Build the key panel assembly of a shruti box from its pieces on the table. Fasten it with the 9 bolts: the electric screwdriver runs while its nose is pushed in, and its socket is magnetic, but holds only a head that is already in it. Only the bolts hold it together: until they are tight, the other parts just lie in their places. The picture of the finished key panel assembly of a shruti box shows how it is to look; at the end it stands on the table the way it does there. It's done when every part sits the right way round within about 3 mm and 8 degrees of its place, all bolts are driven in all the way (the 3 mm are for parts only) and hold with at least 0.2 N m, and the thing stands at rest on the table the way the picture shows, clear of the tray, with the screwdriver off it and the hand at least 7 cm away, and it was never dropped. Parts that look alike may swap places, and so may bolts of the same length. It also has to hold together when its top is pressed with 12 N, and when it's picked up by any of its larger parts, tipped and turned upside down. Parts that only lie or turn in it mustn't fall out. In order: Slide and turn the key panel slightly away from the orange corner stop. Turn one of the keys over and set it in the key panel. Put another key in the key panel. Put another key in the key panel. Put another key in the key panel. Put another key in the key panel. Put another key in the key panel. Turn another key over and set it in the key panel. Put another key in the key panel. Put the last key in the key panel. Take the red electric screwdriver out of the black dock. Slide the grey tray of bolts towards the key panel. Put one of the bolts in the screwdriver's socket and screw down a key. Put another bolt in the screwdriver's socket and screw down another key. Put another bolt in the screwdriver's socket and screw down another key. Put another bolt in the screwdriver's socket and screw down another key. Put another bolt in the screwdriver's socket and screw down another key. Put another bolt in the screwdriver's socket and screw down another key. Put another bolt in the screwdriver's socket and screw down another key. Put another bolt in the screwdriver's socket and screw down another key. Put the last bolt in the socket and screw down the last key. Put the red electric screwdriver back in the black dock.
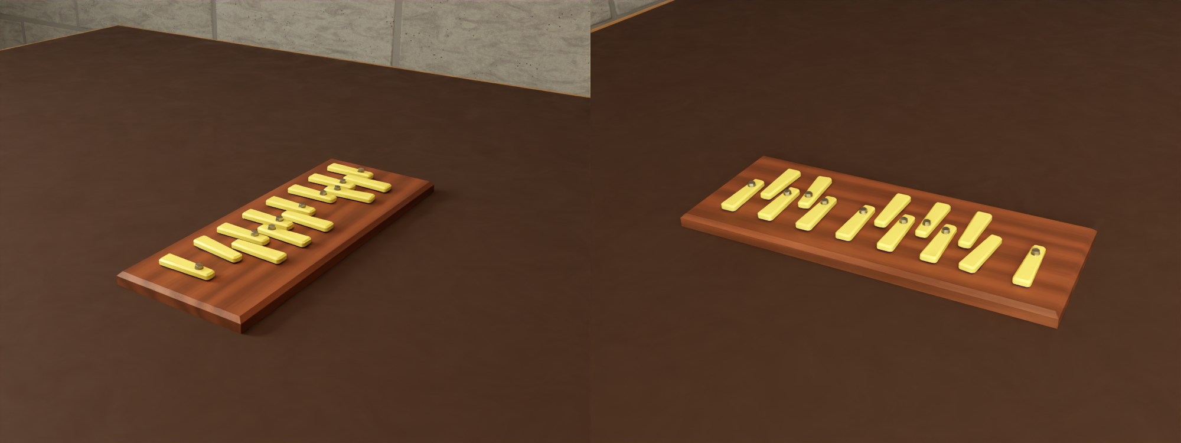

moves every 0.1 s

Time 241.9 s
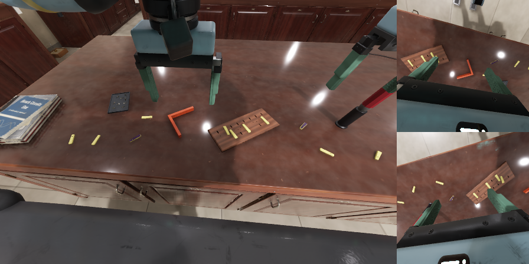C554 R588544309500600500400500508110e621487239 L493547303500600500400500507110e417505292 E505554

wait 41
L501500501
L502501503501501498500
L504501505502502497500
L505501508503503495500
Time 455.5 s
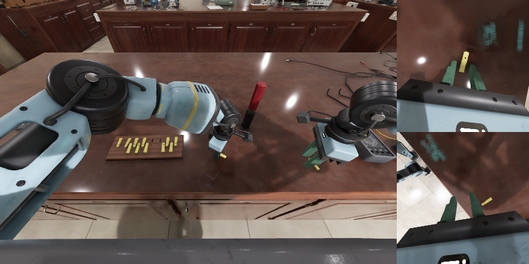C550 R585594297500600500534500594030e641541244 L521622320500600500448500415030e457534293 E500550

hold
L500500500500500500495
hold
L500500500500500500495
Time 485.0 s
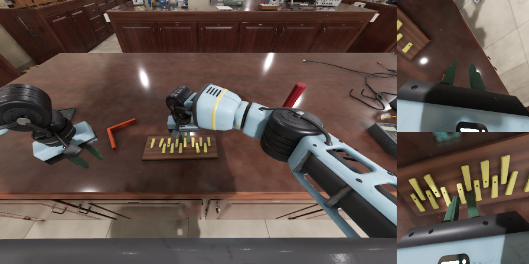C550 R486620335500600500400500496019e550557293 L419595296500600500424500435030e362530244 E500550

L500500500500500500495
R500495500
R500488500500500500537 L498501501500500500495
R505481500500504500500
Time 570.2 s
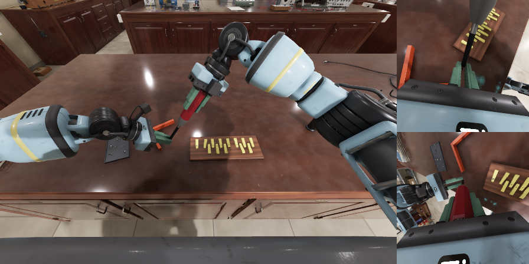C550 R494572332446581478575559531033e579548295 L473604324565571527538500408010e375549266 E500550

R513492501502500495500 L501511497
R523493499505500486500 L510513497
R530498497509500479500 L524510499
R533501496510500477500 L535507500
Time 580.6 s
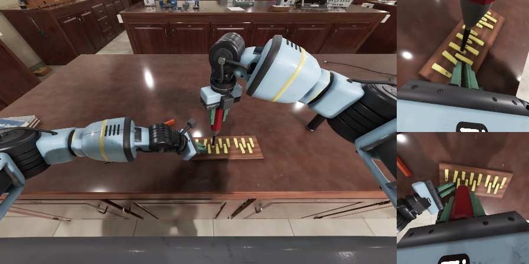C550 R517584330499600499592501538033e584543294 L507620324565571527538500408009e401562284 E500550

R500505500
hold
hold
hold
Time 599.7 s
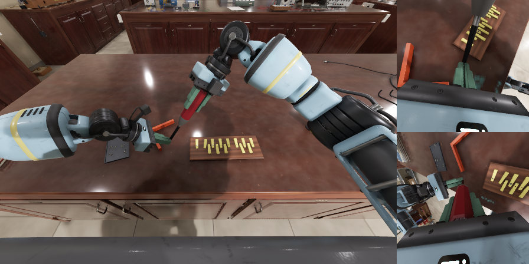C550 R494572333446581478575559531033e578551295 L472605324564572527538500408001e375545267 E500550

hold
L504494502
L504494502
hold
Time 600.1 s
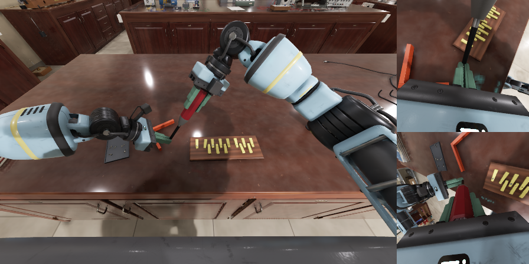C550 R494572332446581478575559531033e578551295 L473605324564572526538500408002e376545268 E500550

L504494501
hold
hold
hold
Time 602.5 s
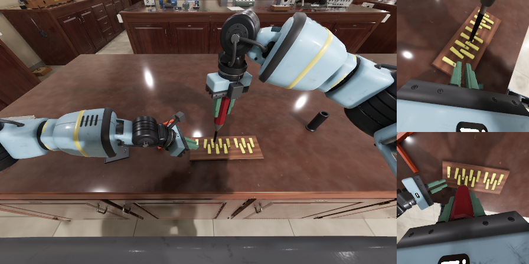C550 R520574329496600499592504538033e588536293 L500612323565571527538500408009e394553282 E500550

R505510499501500496500 L526508499
R501508500 L521508499
R500504500 L514510500
L508511500e509506503
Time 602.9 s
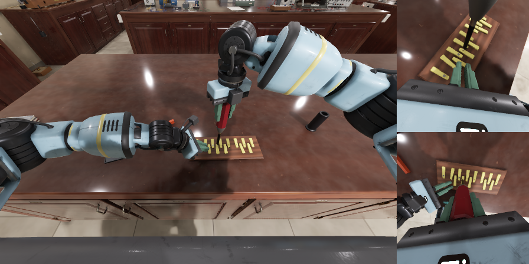C550 R521578328499600499592501538033e588538293 L509616323565571527538500408009e402558285 E500550

L503511500
L500509499
L500505499
L500501500
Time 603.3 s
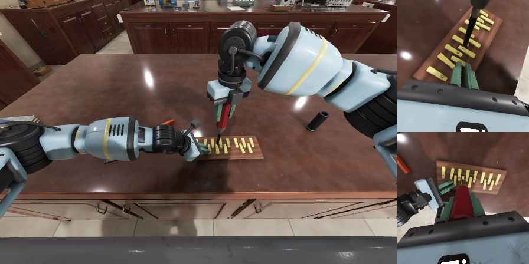C550 R521578328499600499592501538033e588538293 L510619323565571527538500408009e404560286 E500550

hold
hold
hold
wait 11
R500499500
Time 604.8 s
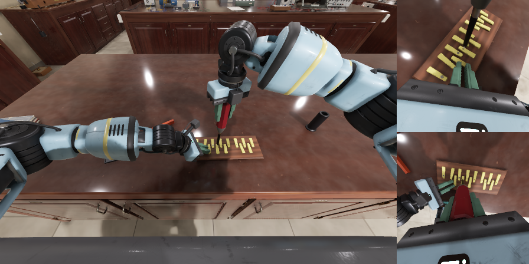C550 R521578328499600499592501538033e588538293 L510619323566571527538500408009e403560286 E500550

R500500501
hold
R500501501
R500501500
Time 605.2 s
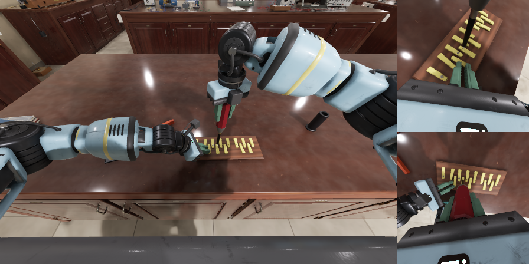C550 R521579329499600499592501538033e588538293 L510619323566571527538500408009e403560286 E500550

hold
hold
R500500500
hold
R500500500
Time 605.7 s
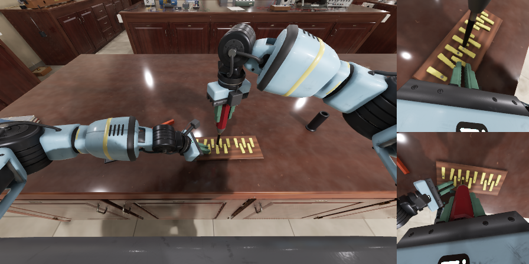C550 R521580329499600499592501538033e588539293 L510619323566571527538500408009e403560286 E500550

R500500500
R500501500
R500501499
R500501500
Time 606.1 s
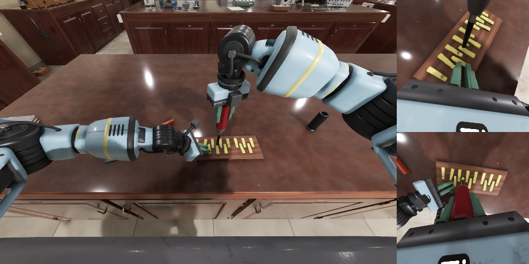C550 R521580329499600499592501538033e588539293 L510619323566571527538500408009e403560286 E500550

R500501500
hold
R500500500
R500501500
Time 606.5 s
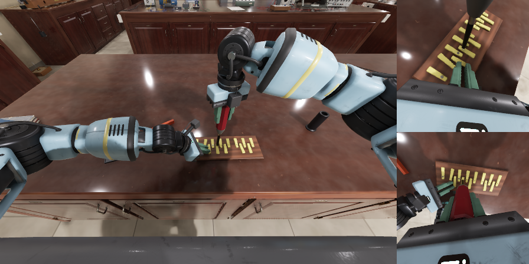C550 R521581329499600499592501538033e588539293 L510619323566571527538500408009e403560286 E500550

hold
R500501500
R501501500
R500499500
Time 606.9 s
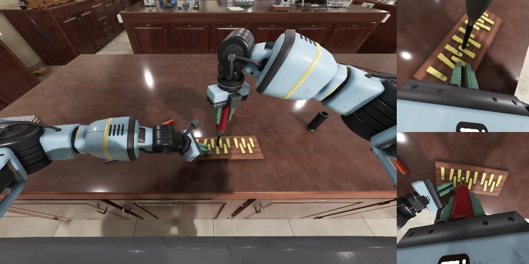C550 R521582329499600499592501538033e589540293 L510619323566570527538500408009e403560286 E500550

hold
hold
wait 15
R500502500
R500503500
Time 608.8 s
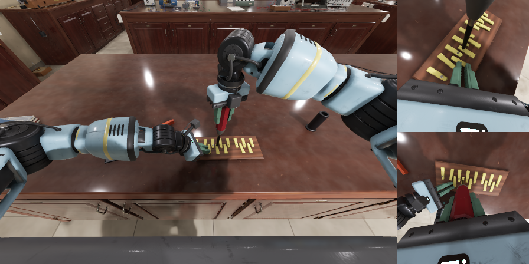C550 R521582329499600499592501538033e588540293 L510619323566570527538500408009e403560286 E500550

R500505500
hold
hold
R501504500
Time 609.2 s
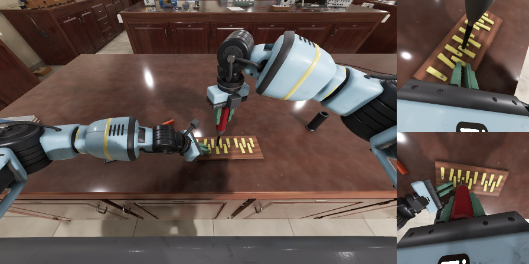C550 R521582329499600499592501538033e588540293 L510619323566571527538500408009e403560286 E500550

hold
R500504500
R500504500500500499500
R500505500
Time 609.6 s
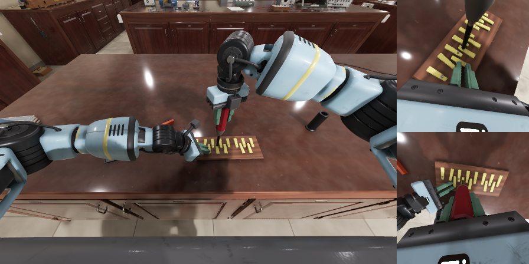C550 R521583329500600500592501538033e589540293 L510619323566570527538500408009e404560286 E500550

hold
hold
hold
hold
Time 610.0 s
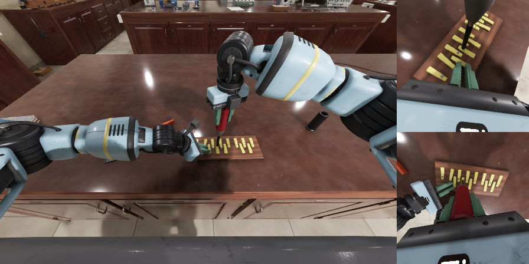C550 R521583329500600500592501538033e588540293 L510619323566570527538500408009e403560286 E500550

R501505500
hold
hold
hold
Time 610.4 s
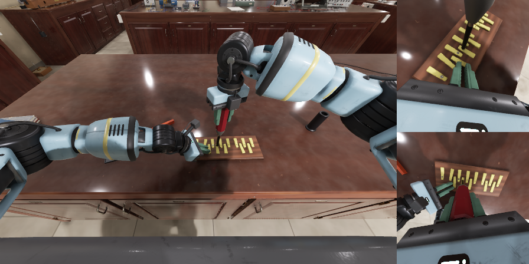C550 R521583329499600500592501538033e589540293 L510619323566570527538500408009e404560286 E500550

hold
R501505500
hold
hold
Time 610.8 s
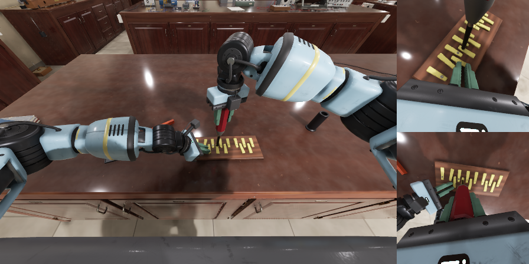C550 R521583329499600500592501538033e589541293 L510619323566570527538500408009e404560286 E500550

hold
hold
hold
R501505500
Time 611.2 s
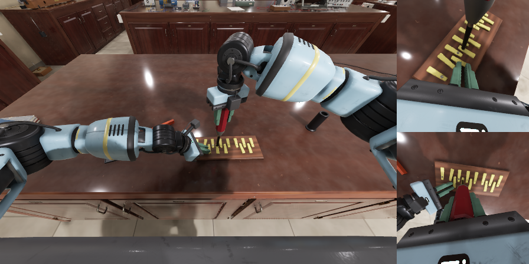C550 R521583329499600500592501538033e589541293 L510619323566570527538500408009e404560286 E500550

hold
hold
hold
hold
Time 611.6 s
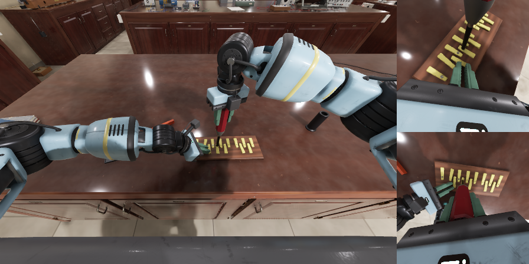C550 R521583329499600500592501538033e589541293 L510619323566570527538500408009e404560286 E500550

Re497518500
hold
hold
hold
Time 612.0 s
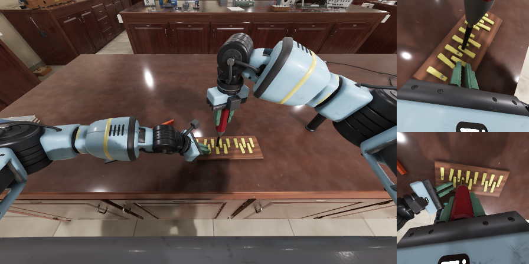C550 R521584329499600500592501538033e588545293 L510620323566571527538500408009e404560286 E500550

R500505500
hold
hold
hold
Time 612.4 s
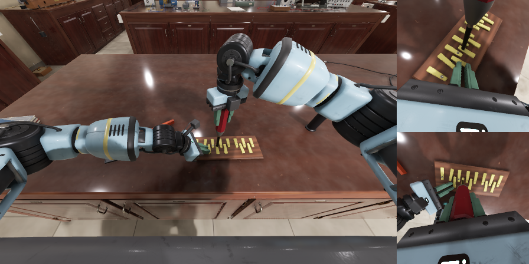C550 R521584329500600500592500538033e588545293 L510620323566570527538500408009e404560286 E500550

R501505500
hold
hold
hold
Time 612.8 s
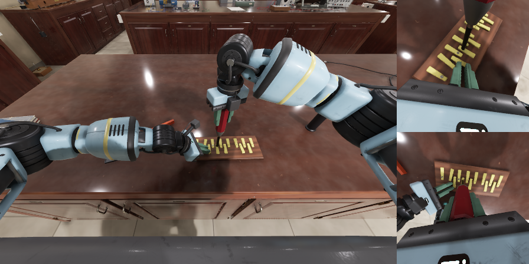C550 R521584329499600500592501538033e588545293 L510620323566570527538500408009e404560286 E500550

hold
hold
hold
R501505500
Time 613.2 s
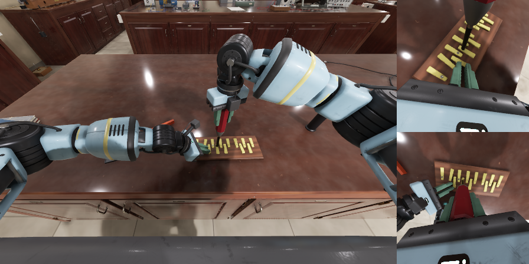C550 R521584329499600500592501538033e588545293 L510620323566570527538500408009e404560286 E500550

hold
hold
hold
hold
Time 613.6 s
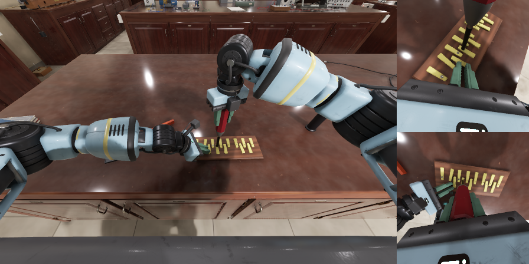C550 R521584329499600500592501538033e588545293 L510620323566570527538500408009e404560286 E500550

R501505500
R501505501
hold
hold
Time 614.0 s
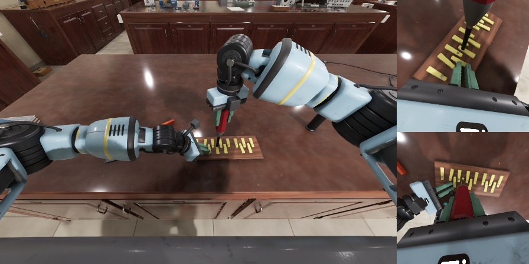C550 R521584329499600499592501538033e588545293 L510620323566570527538500408009e404560286 E500550

hold
hold
hold
hold
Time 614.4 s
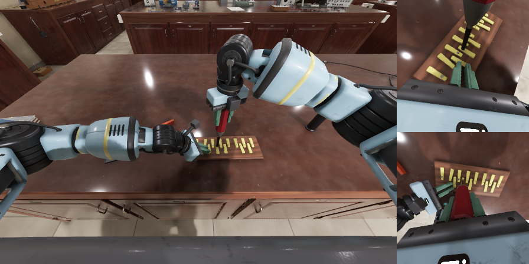C550 R521584329499600499592501538033e588545293 L510620323566570527538500408009e404560286 E500550

hold
Re499510500
hold
hold
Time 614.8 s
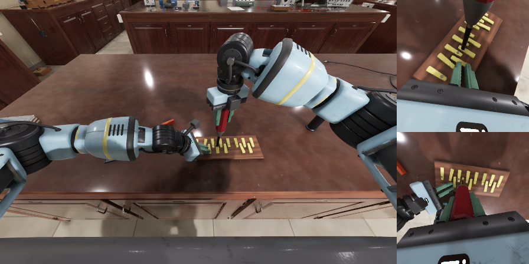C550 R521583329499600499592501538033e587547293 L510619323566570527538500408009e403560286 E500550

hold
hold
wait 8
L500502500500500500491
R501504500e502498499 L499505500
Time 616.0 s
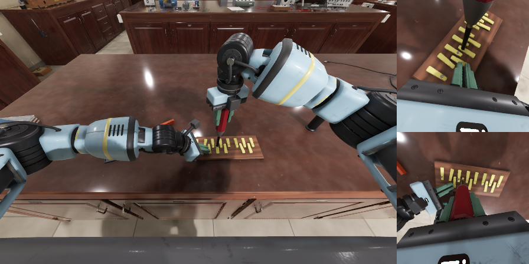C550 R521584329499600499592501538033e587547293 L510620323566570527538500408000e403560286 E500550

R501503500e502494499 L498507500
R501502500 L499506501
R500501500e501494500 L500505501
R500500500 L500504501500500501500
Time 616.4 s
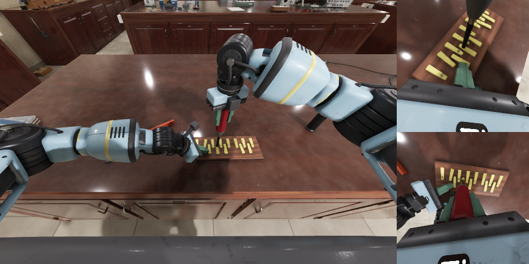C550 R521584329500600500592500538033e588545293 L510621323566570527538500408000e403561286 E500550

R501498500
R501497500e501493500
R501494500
R500490500e500487500
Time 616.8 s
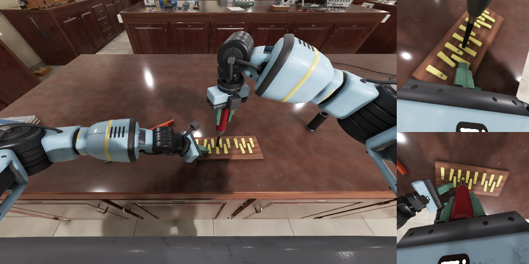C550 R521583329499600500592501538033e588542293 L510621323566570527538500408000e403561285 E500550

R500489500 L500501500
L500494500
L495488501497498501500
L484485505492493502500
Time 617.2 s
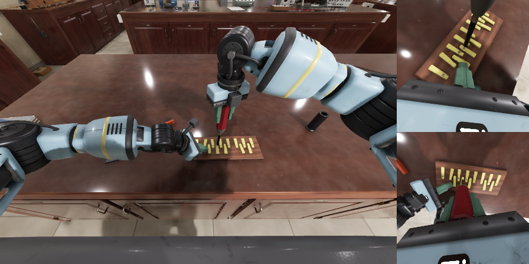C550 R521581329500600499592500538033e588540293 L508618323564572526541498409000e403559285 E500550

R499496500500500501500 L471489507487487503514
R496490500500500502500 L461493508483483504512
R488486501498500507500 L455496510481480505500e481485493
R475488503494500515500e494502502 L453499511480478505500
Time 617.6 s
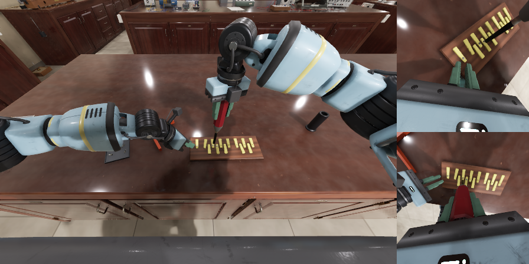C550 R518576329492600497592509538033e588539293 L491615327553582523564479426012e395552283 E500550

R466492504491500521500 L453500511481477506500
R460492505490500524500 L452499511482476506500
R461494505491500523500 L452499510483475507500e488488493
R466495504492500520500 L451499511484475508500
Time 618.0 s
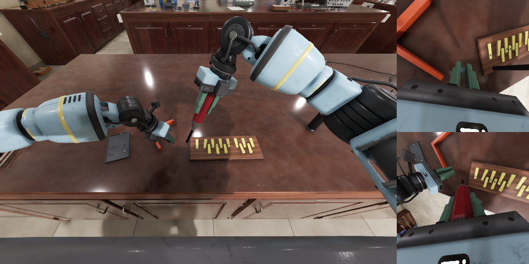C550 R501574331460590483583544534033e583544294 L470614332538591516587471461012e389548279 E500550

R473495503494500517500 L452499511485474508500
R480496503495500513500 L453499511487473508500
R487497502497500508500 L452499511488473509500
R494498500 L452499511489474510500e498489499
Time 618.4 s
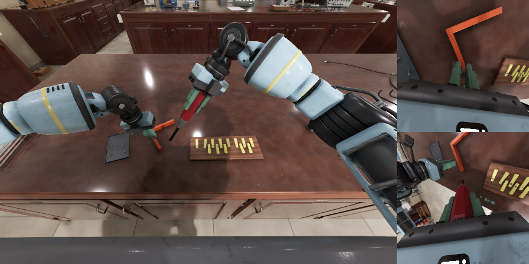C550 R494573332446581477575558531033e578549295 L452614336523597510597477499012e386544277 E500550

R499499500500500501500 L453499510490474510500
L455500508492475509500
L457502507494478509500
L461502508495482508500
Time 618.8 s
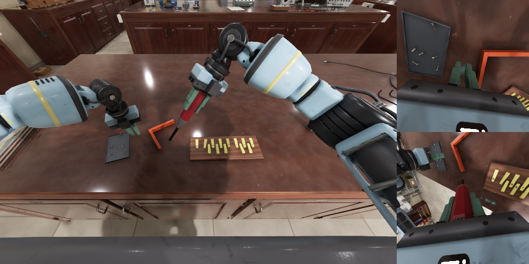C550 R493573332446581478575559531033e578549295 L432614339508600503593492537012e385542276 E500550

L465503509497486506500
L469506508498490505500
L473508506499493503500
L478509505
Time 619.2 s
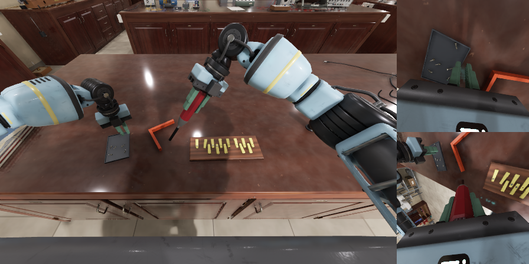C550 R494573332446581478575559531033e578549295 L417617343500600500585500553012e384542276 E500550

L482509505
L486508505500500501500
L489506504
L491505502
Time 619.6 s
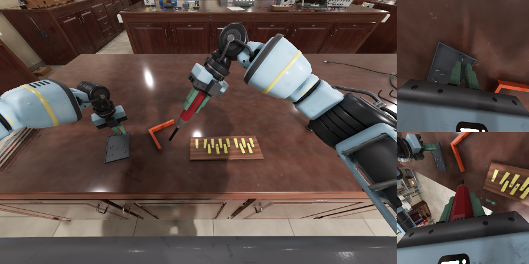C550 R494573332446581478575559531033e578549295 L411620345500600500585500553012e384544276 E500550

L493503501
hold
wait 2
L500500500
hold
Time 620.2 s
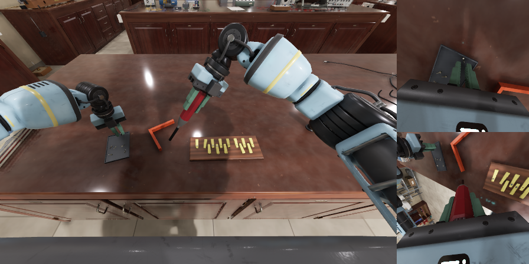C550 R494573332446581478575559531033e578549295 L410621345500600500585500553012e384545276 E500550

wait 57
L500501500
L500503500
L501505499500501500500e501499501
L500506499
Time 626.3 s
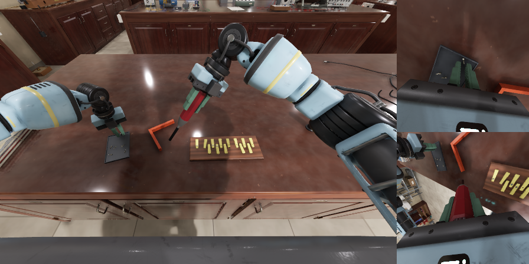C550 R494573332446581478575559531033e578549295 L410622345500600500585500553012e384545276 E500550

L500505500
R500498499500500501500 L500505500
L500505500
L500504500
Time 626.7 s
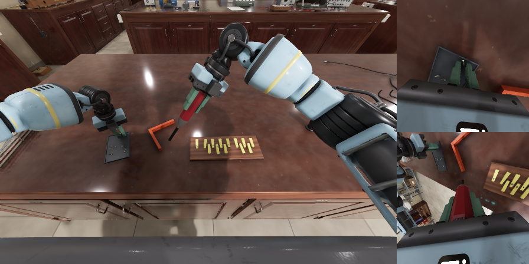C550 R493573332445581478575559531033e579549295 L410624345500600500585500552012e385546276 E500550

L500503500
L500503500
L500500500
hold
